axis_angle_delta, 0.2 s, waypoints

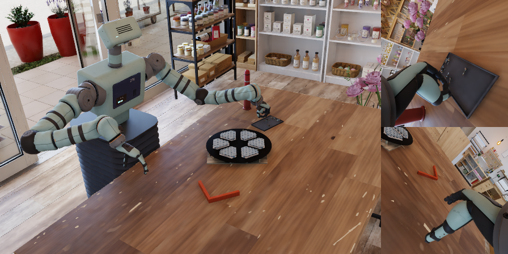R 454 -319 149, 1 0 -100, 98 17 1, 81, tips 13 -11 103, 18 87 105, 3 89 105. L 589 489 32, -21 3 -98, -43 -90 7, 0, tips 15 -34 90, 16 -46 91, 6 -37 57. Base. Camera 1421 -1174 1007, -55 69 -48, 80 59 -7

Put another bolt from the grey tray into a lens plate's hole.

right position: 0.0 -0.1 0.0; thumb: 0.0 0.0 0.0; index: 0.0 0.1 -0.1; middle: 0.0 0.0 0.0
left position: 0.0 0.1 0.6; rotation: 0.35 0.59 -0.73 8.5; thumb: 0.0 -0.1 -0.1; index: 0.0 0.2 -0.1; middle: 0.0 0.0 -0.1
base: 0.0 0.0 0.0
